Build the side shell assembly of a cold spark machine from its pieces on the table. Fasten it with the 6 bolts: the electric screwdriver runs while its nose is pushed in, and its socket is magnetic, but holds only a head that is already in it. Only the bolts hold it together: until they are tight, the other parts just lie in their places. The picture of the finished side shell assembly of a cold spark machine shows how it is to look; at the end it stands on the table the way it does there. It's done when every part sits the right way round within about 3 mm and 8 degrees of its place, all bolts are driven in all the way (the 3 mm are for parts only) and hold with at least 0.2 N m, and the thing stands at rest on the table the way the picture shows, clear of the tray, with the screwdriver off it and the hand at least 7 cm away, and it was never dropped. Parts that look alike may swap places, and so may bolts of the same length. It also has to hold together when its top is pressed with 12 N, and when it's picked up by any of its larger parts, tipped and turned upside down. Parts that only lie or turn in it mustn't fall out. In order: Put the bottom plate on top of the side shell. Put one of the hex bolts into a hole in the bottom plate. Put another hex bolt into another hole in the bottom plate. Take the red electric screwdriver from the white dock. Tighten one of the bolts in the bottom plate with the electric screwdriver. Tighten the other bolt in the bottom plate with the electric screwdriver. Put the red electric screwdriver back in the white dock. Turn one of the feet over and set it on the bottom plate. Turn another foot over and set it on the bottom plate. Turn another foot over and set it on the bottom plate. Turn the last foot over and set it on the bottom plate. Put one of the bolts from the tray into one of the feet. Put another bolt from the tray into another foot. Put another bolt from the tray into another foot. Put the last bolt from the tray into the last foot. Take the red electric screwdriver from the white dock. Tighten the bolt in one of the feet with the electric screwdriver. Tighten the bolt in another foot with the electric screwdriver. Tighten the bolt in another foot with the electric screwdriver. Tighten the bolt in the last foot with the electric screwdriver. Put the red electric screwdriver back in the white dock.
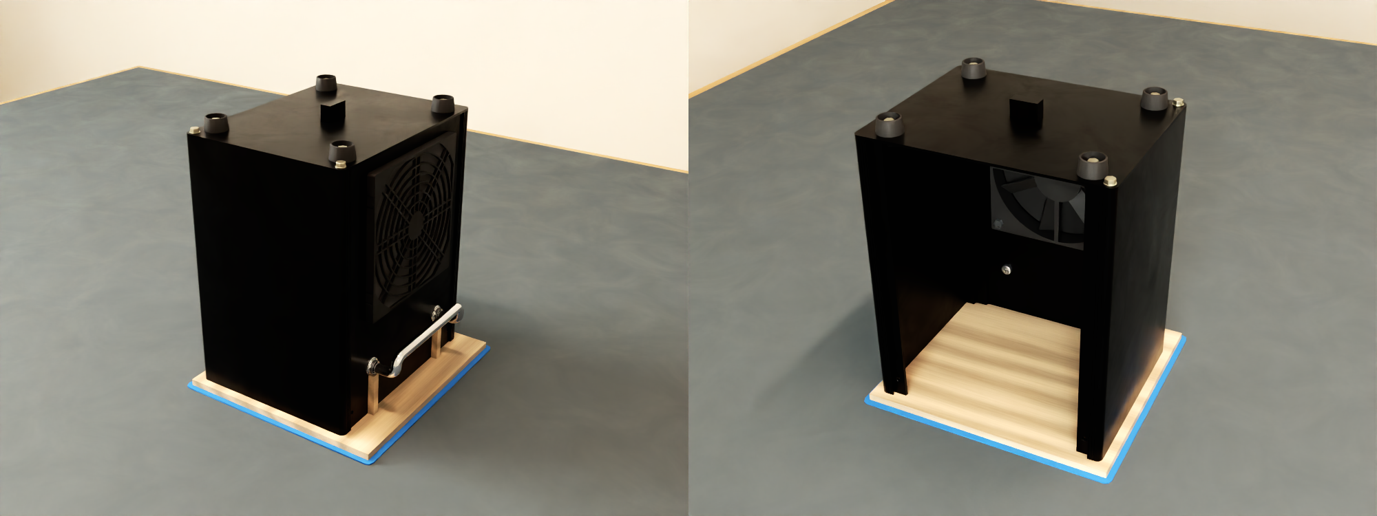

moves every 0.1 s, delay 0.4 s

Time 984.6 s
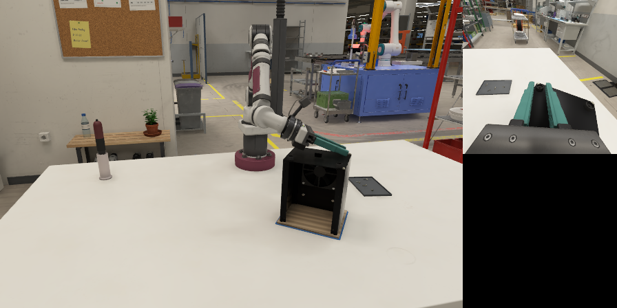C520 R579572457592537487487500401023

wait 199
R500497500
R500489500
R503482503500500501500
R515483509501501504500
R527488516502501507500
R535498524503502511500
R537507529504502513500
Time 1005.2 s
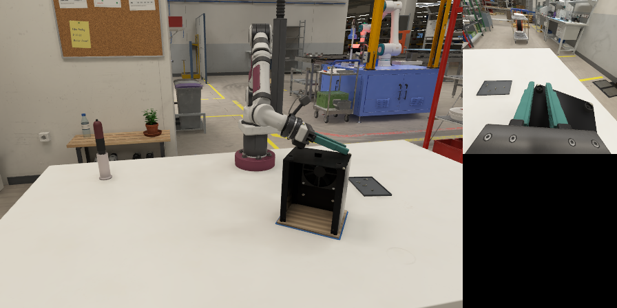C520 R579568457592537487486500401023

R535515532505503515500
R531521533505503517490
R528525534505503519500
R526528534505503519500
